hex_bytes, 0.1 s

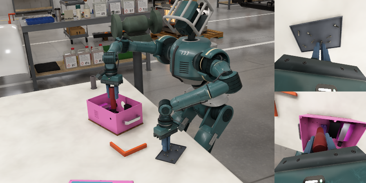R -160 647 1549, 0 100 -1, -87 0 49, 35. L 95 808 1276, 0 100 0, -78 0 -63, 7. Base. Camera 833, -2 38 93, 100 5 0

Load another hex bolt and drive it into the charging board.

8087F9803800800800FF38028018227FF801811EBB800800800
